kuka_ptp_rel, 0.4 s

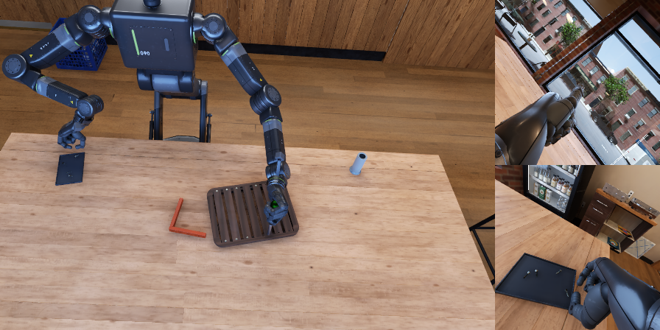R joints 50 58 -80 127 32 -113 159, 344 -320 797, 21 0 -98, 3 -100 0, 4, tips 17 33 107, 18 61 108, 6 43 74, -10 40 66, -22 40 59. L joints 46 41 -38 48 20 26 122, 705 411 970, 69 -71 11, -70 -70 -15, 0, tips 65 -95 79, 21 -34 68, 5 -31 65, -11 -27 60, -28 -39 73. Torso joints 282. Base. Camera 1212 330 1881, -61 3 -79, -2 100 6

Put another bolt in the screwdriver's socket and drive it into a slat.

R: PTP_REL {A1 -0.22, A2 -0.12, A3 -0.15, A4 -0.40, A5 -0.31, A6 0.36, A7 0.00}
R: GRIP(3.9)
L: PTP_REL {A1 -1.92, A2 -1.19, A3 3.52, A4 -6.70, A5 4.44, A6 12.62, A7 5.44}
